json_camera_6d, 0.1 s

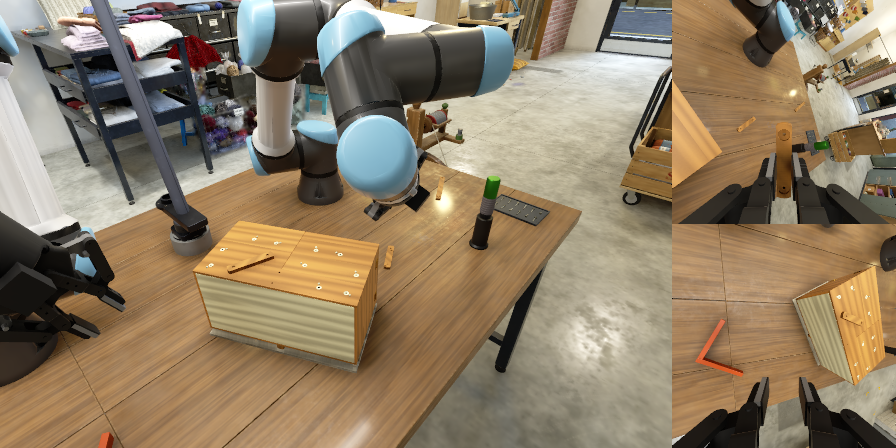R -284 102 445, 31 58 75, 62 -72 30, 32. L 106 -60 640, 24 2 97, 60 -79 -13, 15. Camera 619, -3 -82 -57
{"right": {"position": [-0.284, 0.102, 0.445], "rotation": [-0.718, -0.372, 0.588, 0.622, -0.721, 0.304], "gripper": 0.032}, "left": {"position": [0.106, -0.060, 0.640], "rotation": [-0.762, -0.616, 0.200, 0.601, -0.787, -0.135], "gripper": 0.015}}

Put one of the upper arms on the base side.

{"right": {"position": [-0.284, 0.102, 0.445], "rotation": [-0.718, -0.372, 0.589, 0.622, -0.721, 0.304], "gripper": 0.032}, "left": {"position": [0.078, -0.043, 0.639], "rotation": [-0.704, -0.641, 0.307, 0.669, -0.743, -0.016], "gripper": 0.000}}
